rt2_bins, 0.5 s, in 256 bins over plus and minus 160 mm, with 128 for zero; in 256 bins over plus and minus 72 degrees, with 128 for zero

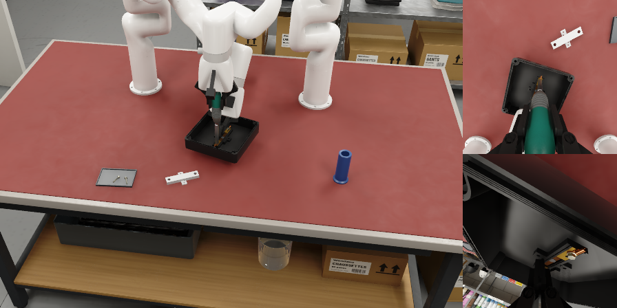R 381 18 833, 50 -19 -84, -10 96 -28, 0. L 424 17 976, 1 -1 -100, 0 -100 1, 30. Camera 1718 254 1869, -76 -11 -64, -15 99 0

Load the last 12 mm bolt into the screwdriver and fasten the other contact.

0 128 128 128 128 128 128 255 128 128 127 128 128 128 254
